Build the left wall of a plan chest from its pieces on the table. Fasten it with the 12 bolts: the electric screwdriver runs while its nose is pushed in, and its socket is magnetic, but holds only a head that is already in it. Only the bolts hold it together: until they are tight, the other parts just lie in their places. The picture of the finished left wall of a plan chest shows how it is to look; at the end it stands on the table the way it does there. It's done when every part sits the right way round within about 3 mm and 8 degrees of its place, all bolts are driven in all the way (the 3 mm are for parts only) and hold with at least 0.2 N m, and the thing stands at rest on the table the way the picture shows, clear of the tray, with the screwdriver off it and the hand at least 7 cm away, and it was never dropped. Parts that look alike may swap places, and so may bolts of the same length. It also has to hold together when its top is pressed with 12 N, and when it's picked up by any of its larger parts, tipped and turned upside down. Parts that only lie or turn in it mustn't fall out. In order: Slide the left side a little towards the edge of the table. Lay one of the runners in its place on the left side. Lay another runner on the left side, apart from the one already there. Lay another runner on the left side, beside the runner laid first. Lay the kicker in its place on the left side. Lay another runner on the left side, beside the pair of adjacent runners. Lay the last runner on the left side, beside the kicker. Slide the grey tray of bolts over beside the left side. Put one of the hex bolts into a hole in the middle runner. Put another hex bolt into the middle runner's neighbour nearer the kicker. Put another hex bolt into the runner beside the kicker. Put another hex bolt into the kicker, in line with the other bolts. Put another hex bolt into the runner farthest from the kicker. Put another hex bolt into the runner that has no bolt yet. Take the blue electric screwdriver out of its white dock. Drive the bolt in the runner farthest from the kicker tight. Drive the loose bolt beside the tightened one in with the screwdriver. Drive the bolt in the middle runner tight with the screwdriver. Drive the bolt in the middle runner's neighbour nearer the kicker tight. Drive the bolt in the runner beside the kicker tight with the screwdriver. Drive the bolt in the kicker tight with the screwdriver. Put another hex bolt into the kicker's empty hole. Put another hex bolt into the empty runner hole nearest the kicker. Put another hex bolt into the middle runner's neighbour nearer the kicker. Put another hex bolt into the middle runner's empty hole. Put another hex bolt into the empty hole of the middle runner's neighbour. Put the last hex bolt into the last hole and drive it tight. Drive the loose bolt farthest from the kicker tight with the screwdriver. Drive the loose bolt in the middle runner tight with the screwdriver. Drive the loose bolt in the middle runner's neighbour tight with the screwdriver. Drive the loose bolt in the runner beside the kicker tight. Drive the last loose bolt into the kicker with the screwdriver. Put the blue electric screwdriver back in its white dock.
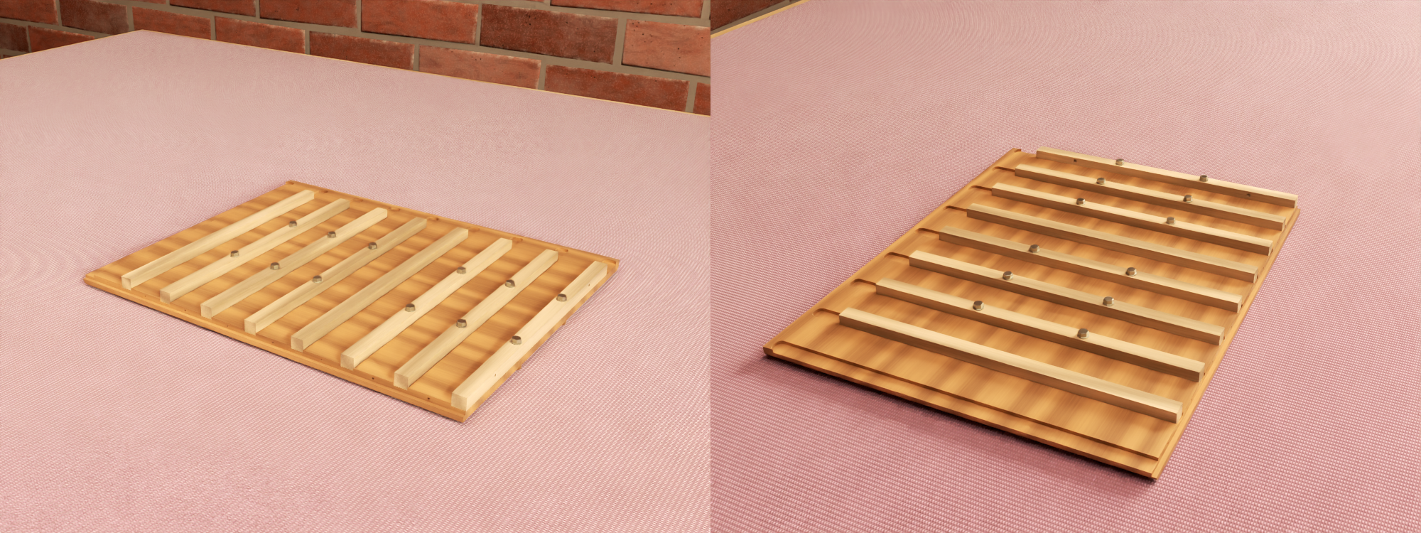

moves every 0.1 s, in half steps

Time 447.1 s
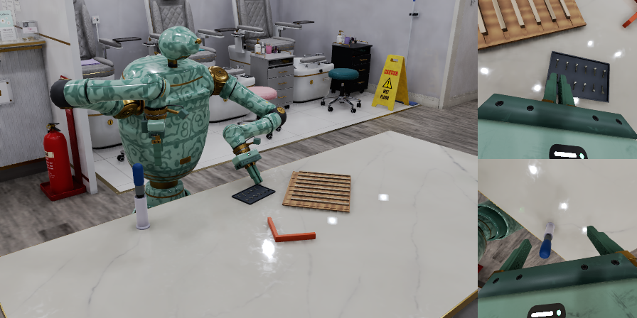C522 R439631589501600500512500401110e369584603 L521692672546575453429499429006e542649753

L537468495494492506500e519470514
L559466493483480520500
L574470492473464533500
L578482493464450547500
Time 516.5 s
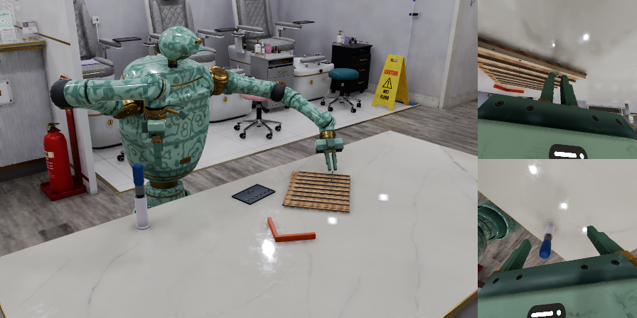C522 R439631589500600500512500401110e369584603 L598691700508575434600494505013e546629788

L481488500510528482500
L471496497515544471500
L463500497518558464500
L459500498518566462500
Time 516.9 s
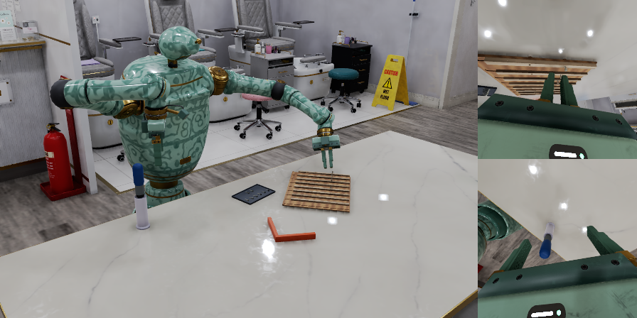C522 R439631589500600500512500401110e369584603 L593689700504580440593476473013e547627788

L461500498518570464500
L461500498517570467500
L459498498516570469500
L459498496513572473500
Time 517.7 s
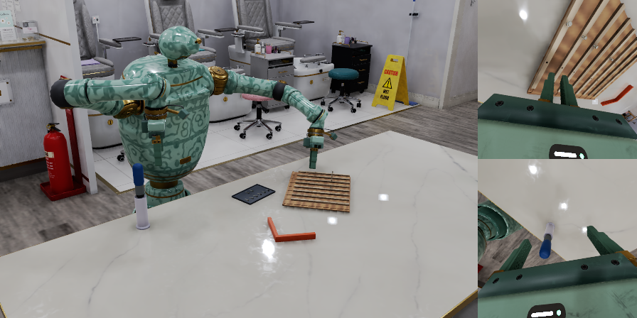C522 R439631589500600500512500401110e369584603 L575689699489592462501462407013e548627783

L458500499507578483500
L459500498504578487500
L460502502504578489500
L460500502503578490500
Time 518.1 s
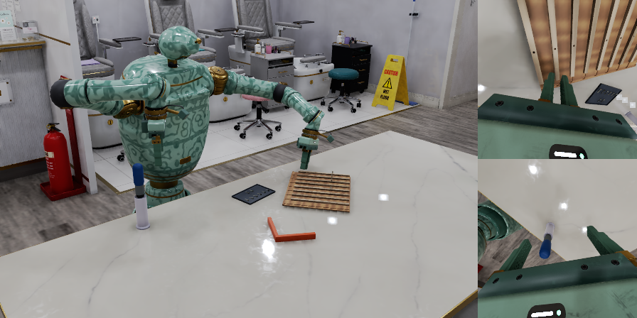C522 R439631589500600500512500401110e369584603 L566690699481595475445469423013e549628779

L460498502500578492500
L460496500499578496500
L459496498498578499500
L461496498497578501500
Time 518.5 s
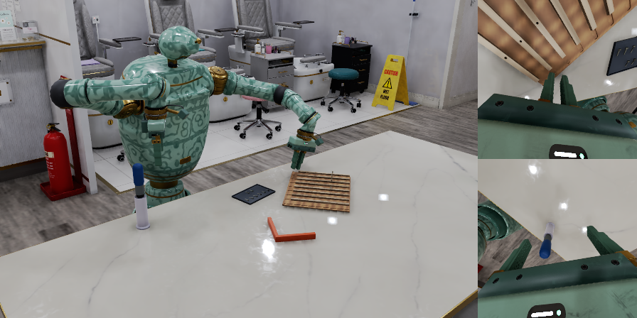C522 R439631589500600500512500401110e369584603 L557689699474596488410471468013e550630774

L460496500497578503500
L460496500494578506500
L460496500493578508500
L459496498490578512500
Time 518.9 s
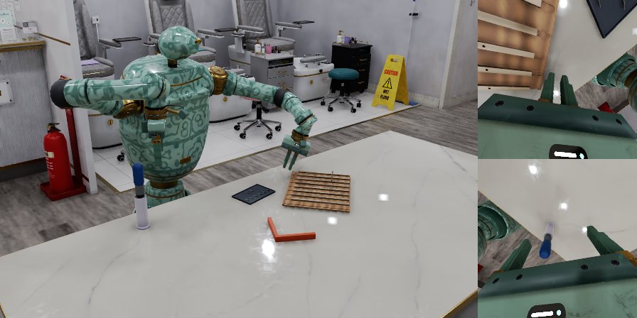C522 R439631589500600500512500401110e369584603 L548689699467594502409468526013e550631768

L459498498489578513500
L461498498489576515500
L459496496488576519500
L459494496486574523500
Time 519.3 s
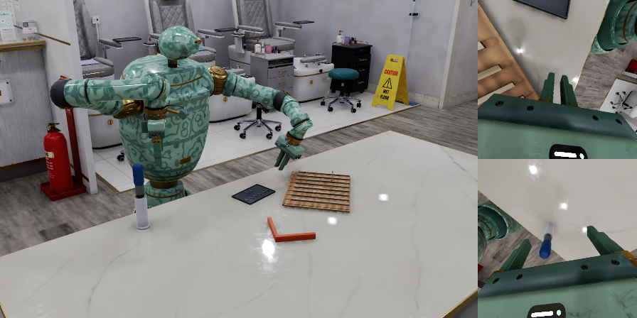C522 R439631589500600500512500401110e369584603 L540688698461591515444463574013e549634761

L459494498484572524500
L461496498483572526500
L461498498483572528500
L460500500480570529500
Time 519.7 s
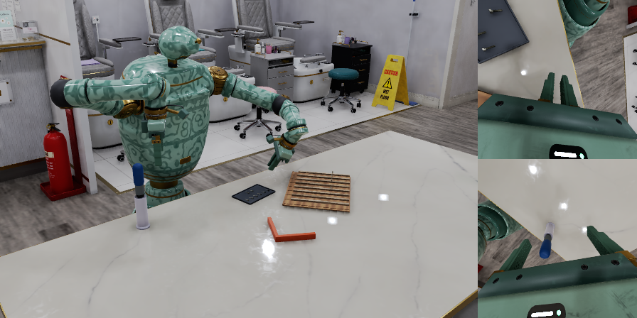C522 R439631589500600500512500401110e369584603 L531687698455585527499469595013e548637755

L460498500479568533500e494508473
L465496499479564533500e498492472
L467496498481558534500e501488471
L473496498485546527500
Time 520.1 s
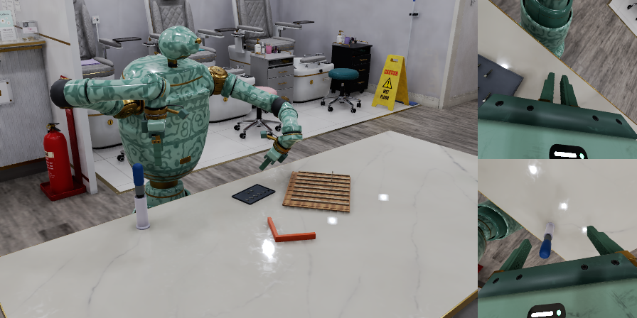C522 R439631589501600500512500401110e369584603 L523687698450578538550490586013e547637749

L482496498488530519500e499496483
L490498499494516511500
hold
hold
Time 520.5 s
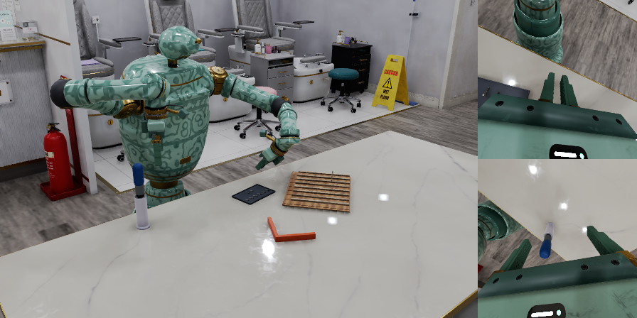C522 R439631589501600500512500401110e369584603 L521686697449575542563499578013e547636746

hold
hold
hold
B502500498
B506501493
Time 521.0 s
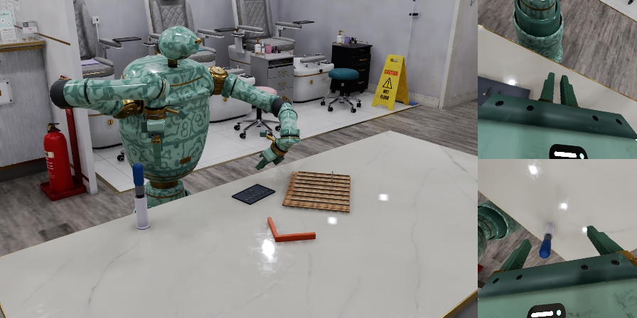C522 R439631588501600500511500401110e369584603 L521686696449575542563499578013e547636745

B510502487
B514503482
B517504477
B519504474
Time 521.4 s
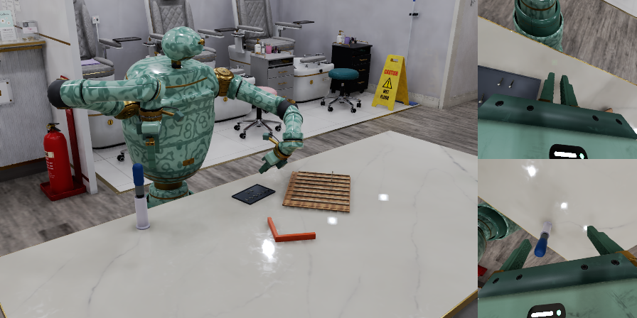C522 R436631584500600500505500400110e367584603 L524686687452575545568499574013e553636735

B521504473
B522505473
B520505474
B518504476
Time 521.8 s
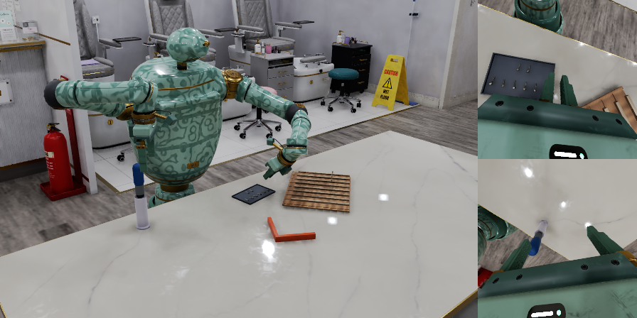C522 R432631578500600500497500400110e364584602 L528687673456575549573499568013e560636719

B515503480
B511502485
B507501491
hold
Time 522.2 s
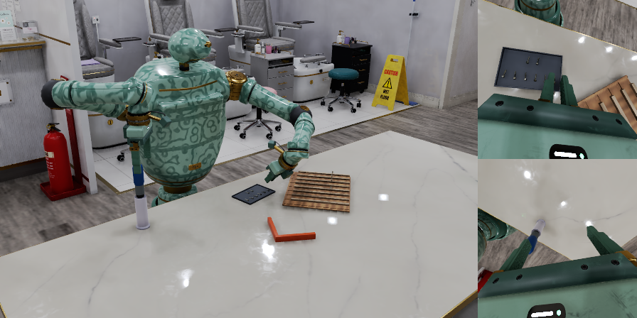C522 R429631575500600500493500400110e362584602 L529686667458575551576499565013e563636710

hold
hold
hold
hold
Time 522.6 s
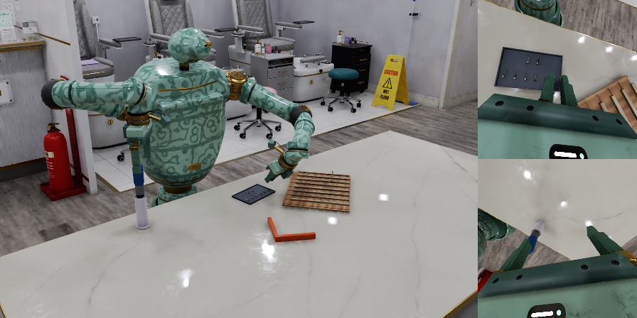C522 R429631575500600500493500400110e362584602 L529686667458575551576499565013e564636710

hold
hold
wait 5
L499504502
L499516502
